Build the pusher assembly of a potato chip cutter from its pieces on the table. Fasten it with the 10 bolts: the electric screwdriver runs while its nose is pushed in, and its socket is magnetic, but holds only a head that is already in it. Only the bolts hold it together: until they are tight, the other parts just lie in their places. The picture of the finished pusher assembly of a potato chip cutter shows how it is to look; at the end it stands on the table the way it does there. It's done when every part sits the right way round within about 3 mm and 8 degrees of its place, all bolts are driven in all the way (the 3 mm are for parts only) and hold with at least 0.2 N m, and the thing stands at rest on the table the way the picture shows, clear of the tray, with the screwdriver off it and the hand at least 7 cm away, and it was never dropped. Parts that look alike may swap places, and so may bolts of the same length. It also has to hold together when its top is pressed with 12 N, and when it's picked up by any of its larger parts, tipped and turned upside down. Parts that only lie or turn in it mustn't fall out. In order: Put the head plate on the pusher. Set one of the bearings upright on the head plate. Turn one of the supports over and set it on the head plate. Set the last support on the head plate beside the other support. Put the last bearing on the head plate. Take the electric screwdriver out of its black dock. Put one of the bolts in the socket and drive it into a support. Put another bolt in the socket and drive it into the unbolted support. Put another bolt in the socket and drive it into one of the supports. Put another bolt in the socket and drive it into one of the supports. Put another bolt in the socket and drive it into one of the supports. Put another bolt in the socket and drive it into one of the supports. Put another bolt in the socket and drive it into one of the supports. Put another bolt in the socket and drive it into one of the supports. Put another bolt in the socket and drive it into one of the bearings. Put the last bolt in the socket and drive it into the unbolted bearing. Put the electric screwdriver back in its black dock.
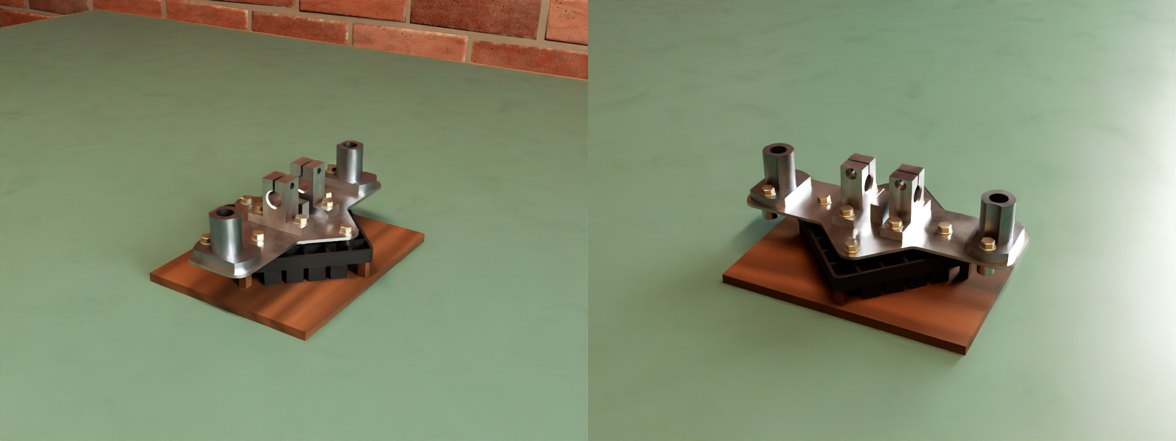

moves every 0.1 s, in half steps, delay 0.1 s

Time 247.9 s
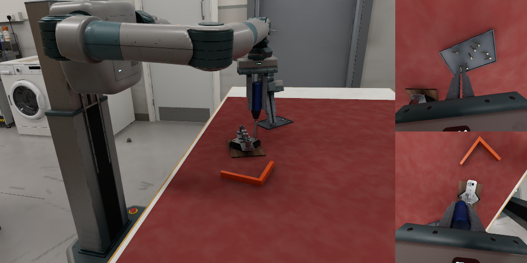C522 R549585500500600500400500497034e506520426 L575618547510594467596500527007e521545639

R498512498 L500510500
R498512500 L500508498
R498512500 L500506498
L498506498
R498512498 L498504500
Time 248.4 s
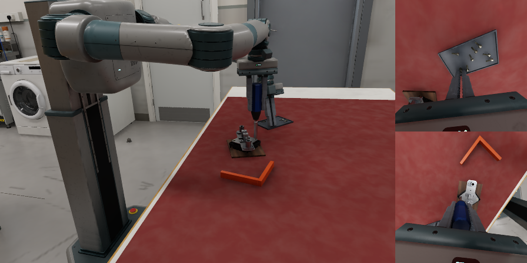C522 R549585500500600500400500497034e506520426 L575620547509594467596500527007e521545638

hold
R498514498
hold
hold
hold
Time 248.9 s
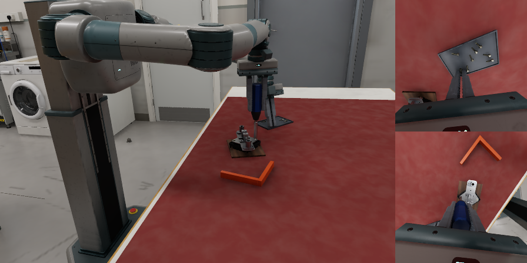C522 R549586500500600500400500497034e506520426 L575621547510594467596500527007e521545638

hold
hold
hold
hold
hold
